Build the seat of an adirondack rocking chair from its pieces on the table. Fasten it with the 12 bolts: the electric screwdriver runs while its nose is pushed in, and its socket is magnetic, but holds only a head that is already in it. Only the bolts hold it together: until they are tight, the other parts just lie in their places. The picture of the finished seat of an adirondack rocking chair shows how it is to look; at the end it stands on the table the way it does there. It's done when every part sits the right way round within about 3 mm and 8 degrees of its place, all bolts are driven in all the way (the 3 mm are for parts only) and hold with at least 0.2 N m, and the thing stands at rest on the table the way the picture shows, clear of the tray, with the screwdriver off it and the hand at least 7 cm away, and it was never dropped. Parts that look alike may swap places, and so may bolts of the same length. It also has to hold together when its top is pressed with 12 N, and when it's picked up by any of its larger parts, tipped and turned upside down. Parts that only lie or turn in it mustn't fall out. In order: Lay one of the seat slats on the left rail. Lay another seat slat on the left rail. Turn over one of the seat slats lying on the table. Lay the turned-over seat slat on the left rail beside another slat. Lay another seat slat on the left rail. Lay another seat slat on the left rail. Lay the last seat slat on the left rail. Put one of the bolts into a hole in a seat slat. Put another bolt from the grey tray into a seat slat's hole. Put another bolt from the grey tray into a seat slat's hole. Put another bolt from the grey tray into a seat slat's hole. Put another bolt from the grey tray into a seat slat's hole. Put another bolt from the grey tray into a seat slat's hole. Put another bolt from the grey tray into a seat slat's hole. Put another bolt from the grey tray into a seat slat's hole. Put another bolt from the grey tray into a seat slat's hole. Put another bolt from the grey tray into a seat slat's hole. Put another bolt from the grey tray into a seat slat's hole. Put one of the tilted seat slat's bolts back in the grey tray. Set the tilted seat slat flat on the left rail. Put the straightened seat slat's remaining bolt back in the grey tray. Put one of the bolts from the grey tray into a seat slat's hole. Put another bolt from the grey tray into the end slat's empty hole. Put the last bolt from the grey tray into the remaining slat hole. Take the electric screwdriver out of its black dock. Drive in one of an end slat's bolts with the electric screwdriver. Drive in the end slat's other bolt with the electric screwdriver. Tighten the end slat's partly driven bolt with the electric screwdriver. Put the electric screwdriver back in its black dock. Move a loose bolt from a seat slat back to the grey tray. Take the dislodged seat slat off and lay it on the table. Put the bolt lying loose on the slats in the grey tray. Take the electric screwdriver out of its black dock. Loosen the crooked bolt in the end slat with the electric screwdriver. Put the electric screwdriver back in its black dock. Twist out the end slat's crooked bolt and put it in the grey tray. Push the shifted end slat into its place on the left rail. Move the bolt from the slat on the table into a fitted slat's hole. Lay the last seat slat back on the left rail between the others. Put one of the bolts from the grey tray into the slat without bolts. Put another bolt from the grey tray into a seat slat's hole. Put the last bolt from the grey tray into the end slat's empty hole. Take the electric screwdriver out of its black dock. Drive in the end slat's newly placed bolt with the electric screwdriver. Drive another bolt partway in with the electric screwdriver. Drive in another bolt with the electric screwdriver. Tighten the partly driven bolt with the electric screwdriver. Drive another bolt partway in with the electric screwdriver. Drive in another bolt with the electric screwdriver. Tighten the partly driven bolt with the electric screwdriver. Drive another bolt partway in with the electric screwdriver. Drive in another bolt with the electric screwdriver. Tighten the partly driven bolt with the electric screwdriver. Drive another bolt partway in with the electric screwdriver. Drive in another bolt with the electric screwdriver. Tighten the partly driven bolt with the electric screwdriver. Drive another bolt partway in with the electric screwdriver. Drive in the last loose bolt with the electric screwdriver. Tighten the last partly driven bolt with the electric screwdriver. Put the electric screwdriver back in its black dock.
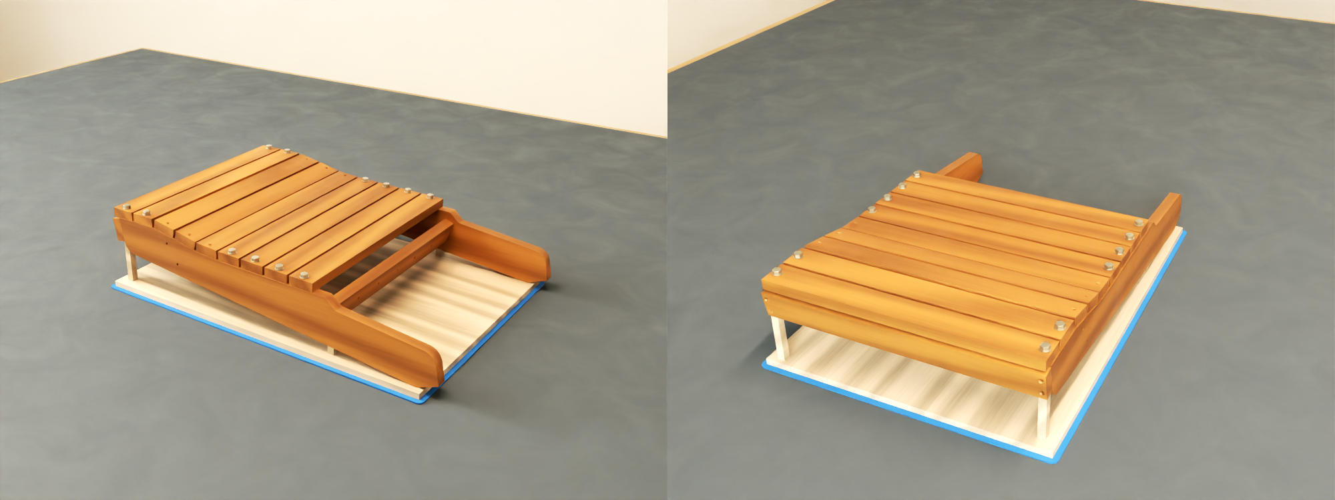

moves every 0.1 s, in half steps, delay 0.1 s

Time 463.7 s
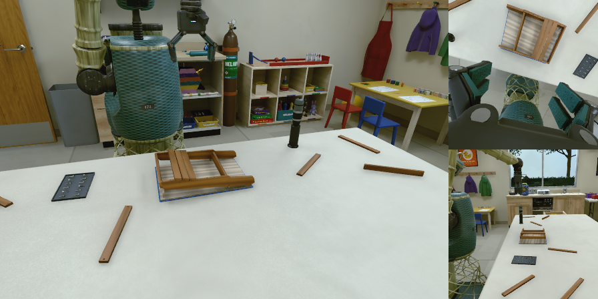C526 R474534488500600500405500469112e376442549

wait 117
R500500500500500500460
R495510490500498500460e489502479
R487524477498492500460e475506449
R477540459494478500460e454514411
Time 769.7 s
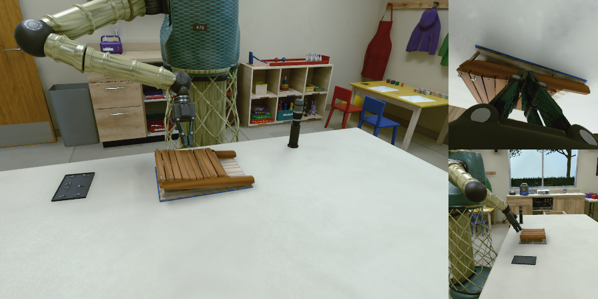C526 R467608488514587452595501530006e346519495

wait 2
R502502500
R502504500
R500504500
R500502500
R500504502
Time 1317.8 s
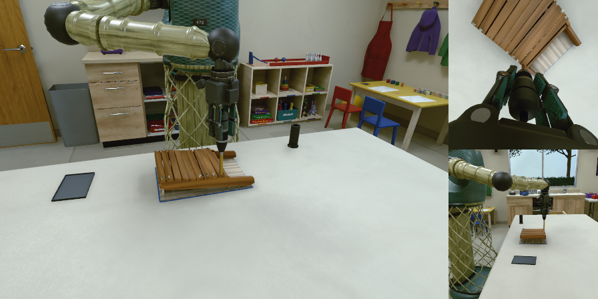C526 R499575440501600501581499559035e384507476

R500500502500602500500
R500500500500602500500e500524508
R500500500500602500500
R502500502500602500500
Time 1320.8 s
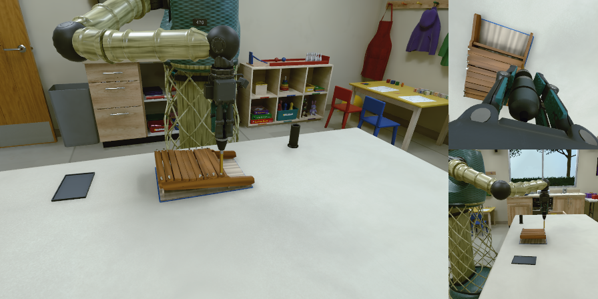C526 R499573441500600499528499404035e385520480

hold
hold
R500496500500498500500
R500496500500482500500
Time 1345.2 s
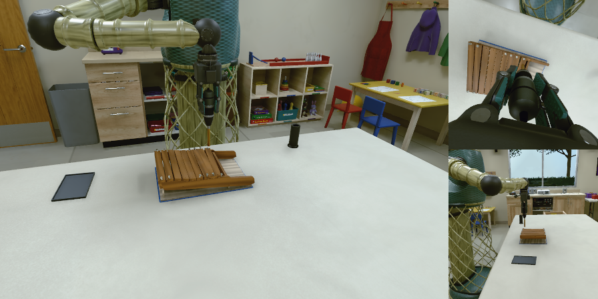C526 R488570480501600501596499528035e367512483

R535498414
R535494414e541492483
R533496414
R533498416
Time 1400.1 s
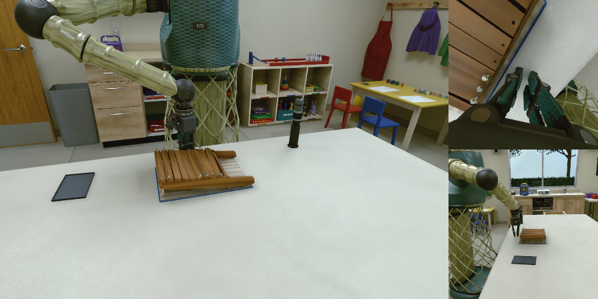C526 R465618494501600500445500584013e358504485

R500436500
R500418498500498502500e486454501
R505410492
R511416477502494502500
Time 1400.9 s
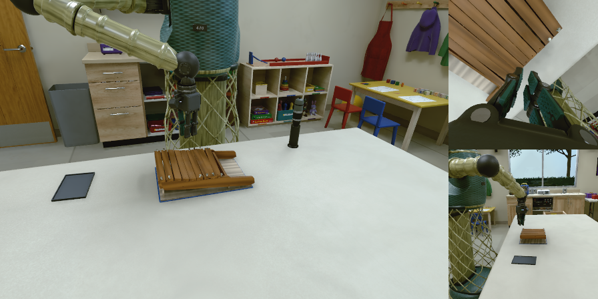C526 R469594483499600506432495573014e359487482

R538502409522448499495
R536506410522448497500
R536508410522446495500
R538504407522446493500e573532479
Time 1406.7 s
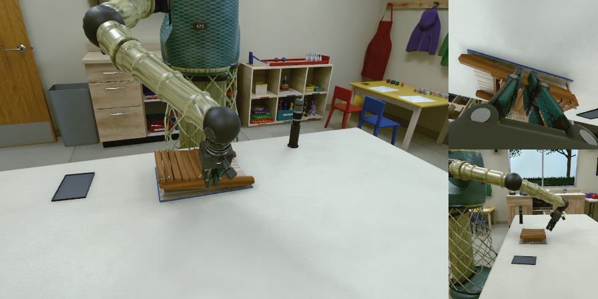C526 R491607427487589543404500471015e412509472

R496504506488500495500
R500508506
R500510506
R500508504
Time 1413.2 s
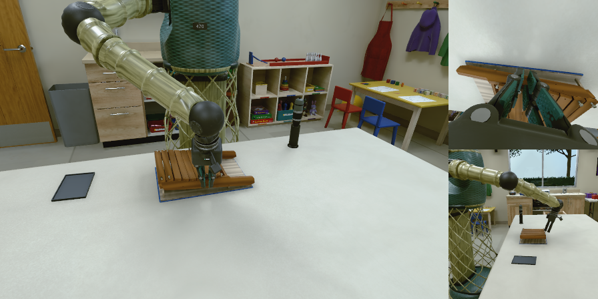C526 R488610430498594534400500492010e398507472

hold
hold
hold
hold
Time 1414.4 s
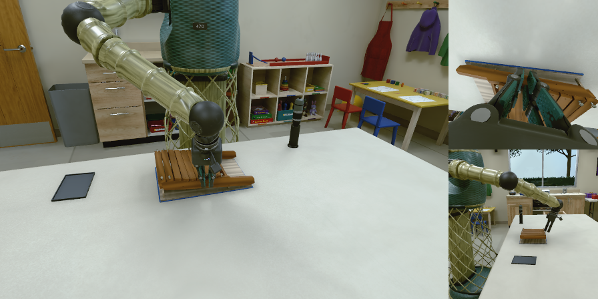C526 R488610431498594534400500492010e398507472

hold
hold
hold
hold
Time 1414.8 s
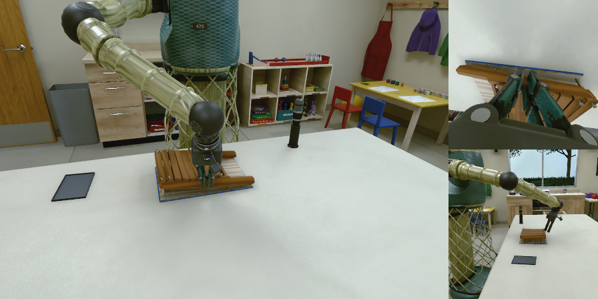C526 R488610431498594534400500492010e398507472

hold
hold
hold
hold
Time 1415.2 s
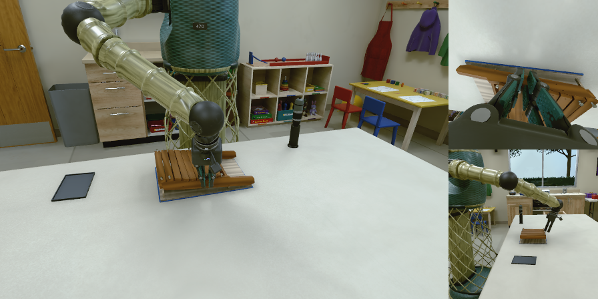C526 R488610431498594534400500492010e398507472

hold
hold
hold
hold
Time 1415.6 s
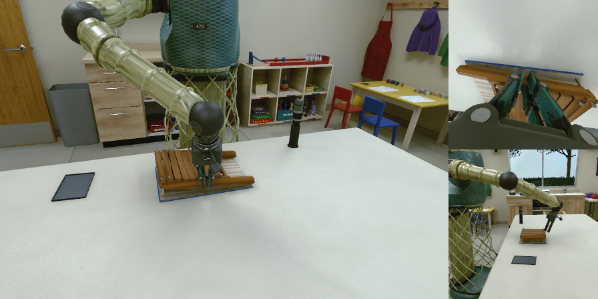C526 R488610431498594534400500492010e398507472

hold
hold
hold
hold
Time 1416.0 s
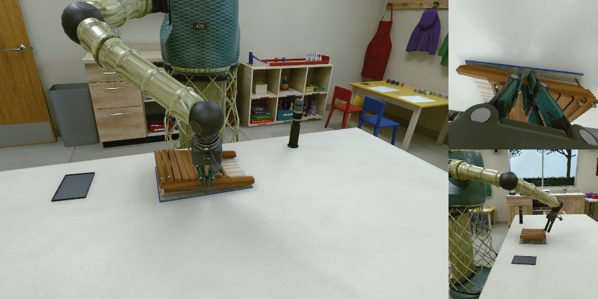C526 R488610431498594534400500492010e398507472

hold
hold
hold
hold
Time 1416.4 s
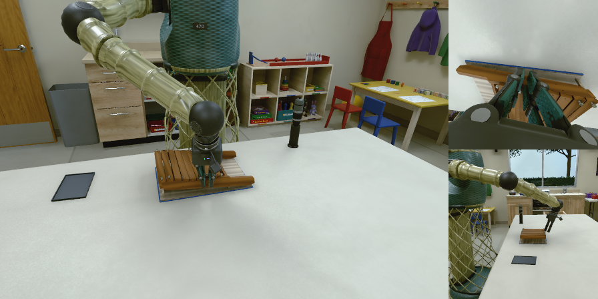C526 R488610431498594534400500492010e398507472

hold
hold
hold
hold
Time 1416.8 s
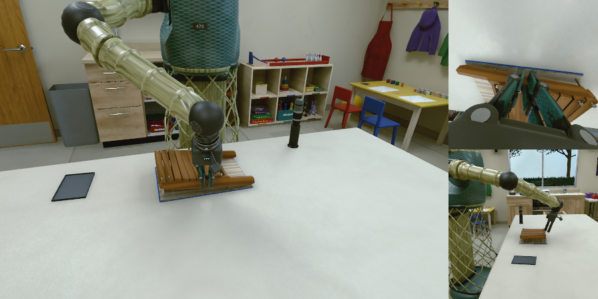C526 R488610431498594534400500492010e398507472

hold
hold
hold
hold
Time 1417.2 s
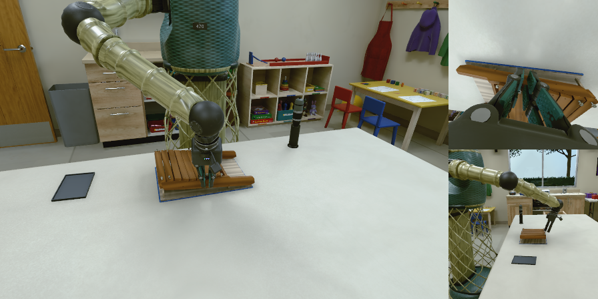C526 R488610431498594534400500492010e398507472

hold
hold
hold
hold
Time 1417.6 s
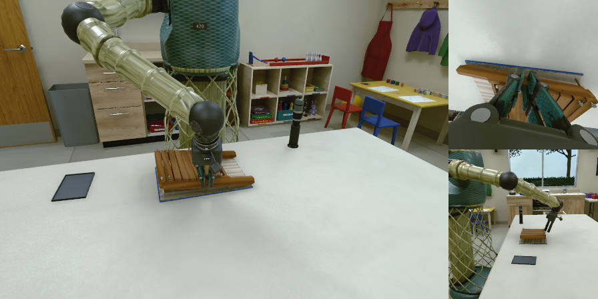C526 R488610431498594534400500492010e398507472

R500500502500500500490
hold
hold
hold
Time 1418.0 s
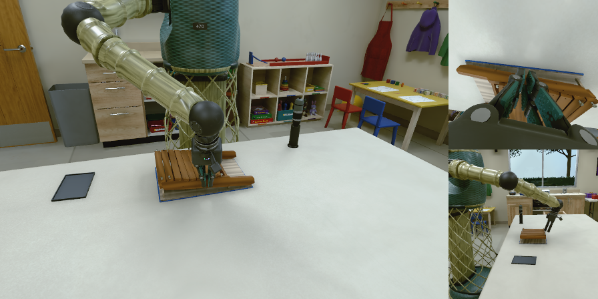C526 R488610431498594534400500492006e398507473

hold
hold
hold
hold
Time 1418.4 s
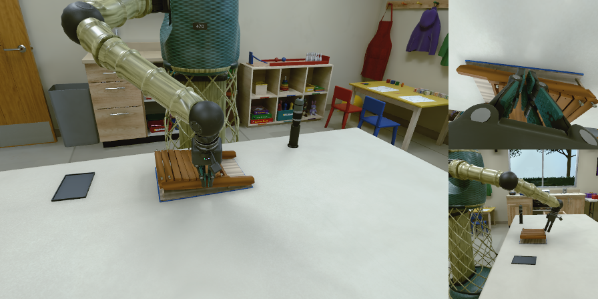C526 R488610431498594534400500492006e398507473

hold
hold
hold
hold
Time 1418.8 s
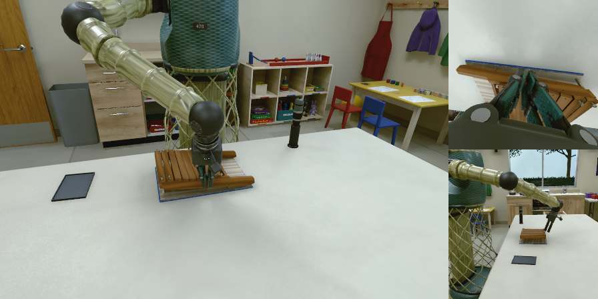C526 R488610431498594534400500492006e398507473

R500498500
hold
R500496500
R502494500
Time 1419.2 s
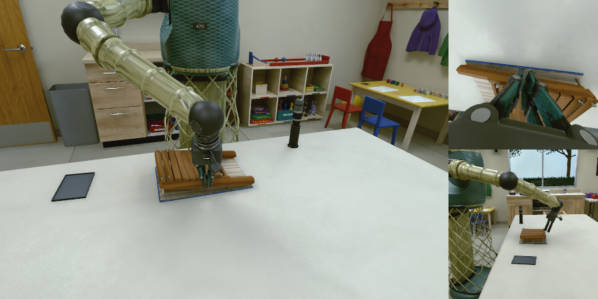C526 R488609431498594534400500492006e398507472

R502492502
R500492502
R500492500
R502492500
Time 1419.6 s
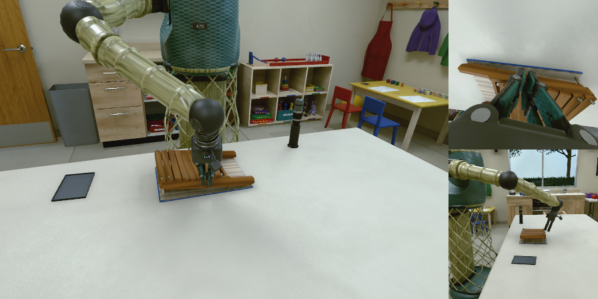C526 R488608431498594534400500492006e398506472

R502492500
R502492500
R502492500
R502492500
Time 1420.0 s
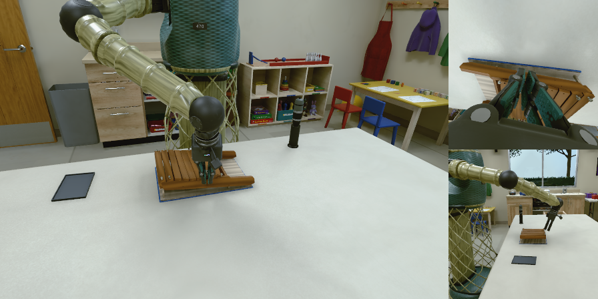C526 R488607431497594534400500491006e398506472

R500494500
hold
hold
hold
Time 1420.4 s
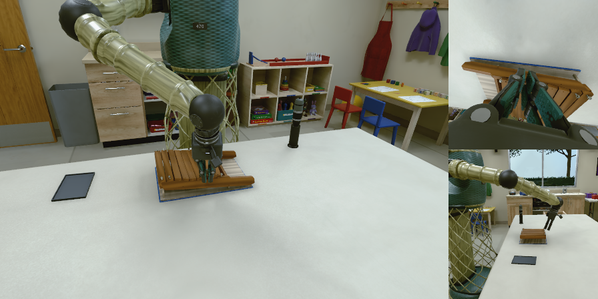C526 R488606431498594534400501492006e397505472

hold
hold
hold
hold
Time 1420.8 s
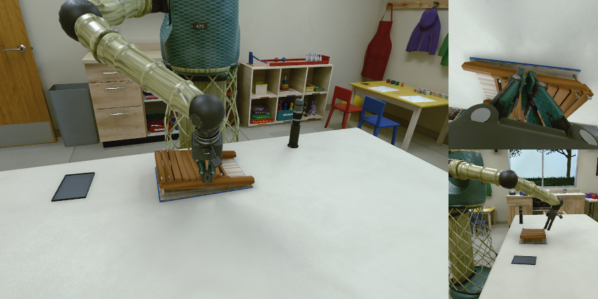C526 R488606431498594534400500492006e397505472

hold
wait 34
R500496500
R498480500
R492464500498502502500
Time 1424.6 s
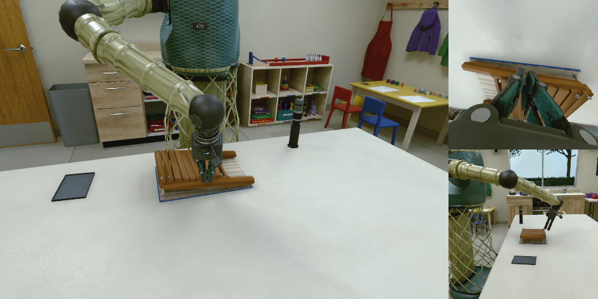C526 R488605431498594534400500492006e397505472

R470454504497506508500
R442458506495512516500
R416476505490522527500
R400498504484532535500
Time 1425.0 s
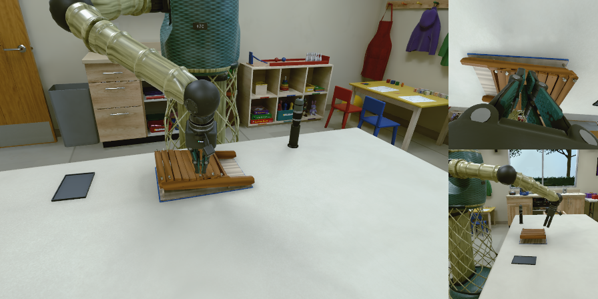C526 R484598431495595532400496495006e391497472

R394510505480536539500
R396512506478536539500
R396510506474534540500e468470508
R396510506472534538500
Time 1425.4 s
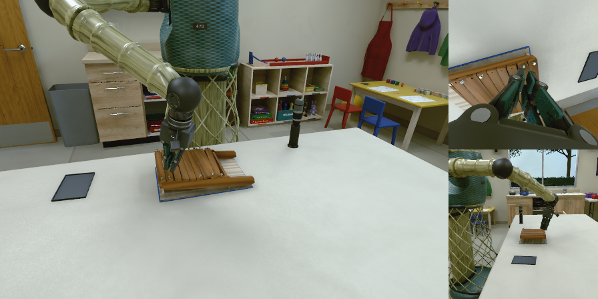C526 R463598432478595524406473520006e382489474

R396512504470534536500
R396516506466532536500
R396510504464532534500
R396510504462532532500e469488510
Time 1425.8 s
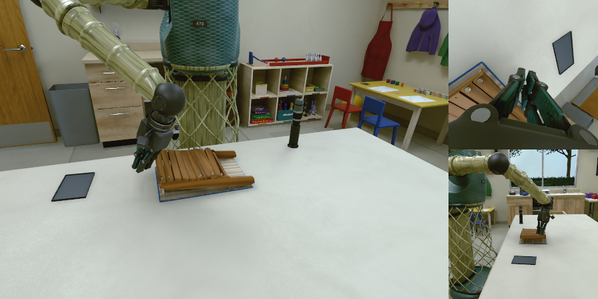C526 R440600433457590512425457550006e375483475

R396510504460530529500
R394512505458528529500
R394508503456526527500
R398512506456526527500e471506512
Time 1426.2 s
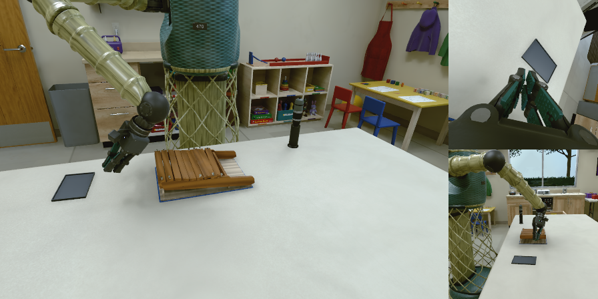C526 R417603435440580500449462577006e368481478

R396512508453524525500
R398514506453522523500
R406526504459516519500
R422540505469510512500e479534511
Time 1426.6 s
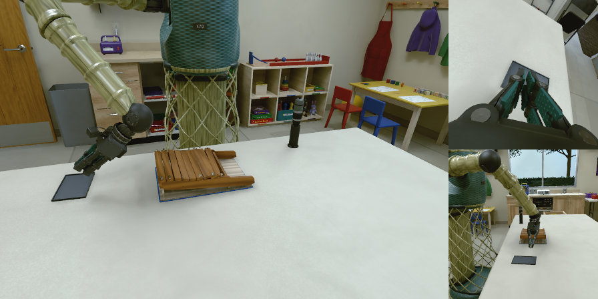C526 R395605436425565488470483594006e362482481

R452544503482506507500
R480542501492502502500
R496528502
hold
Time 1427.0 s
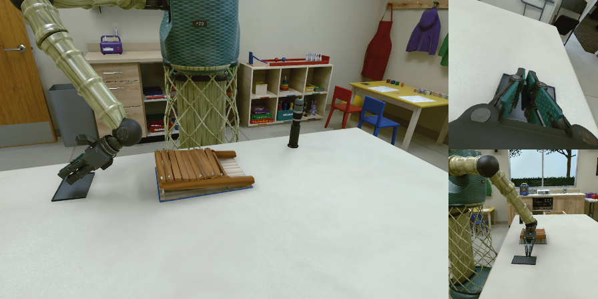C526 R380614436419556482478500598006e360489482

hold
R502500502
hold
hold
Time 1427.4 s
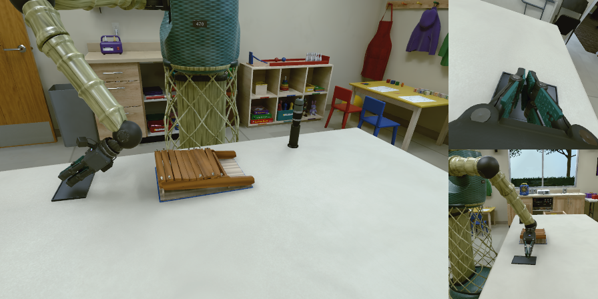C526 R380615437419556481478500597006e360489482

hold
hold
hold
hold
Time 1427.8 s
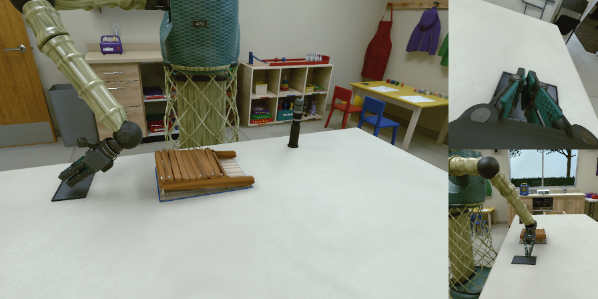C526 R380615436419556482478500597006e360489482

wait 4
R500502500
R500506500
R500510498
R500512498
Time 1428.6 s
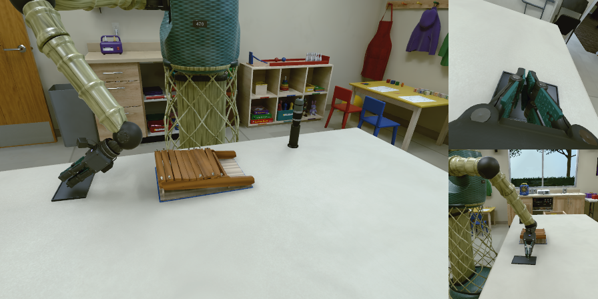C526 R380616436419556482478500597006e360490482

R500510500
R500508500
R500506500
R500504500
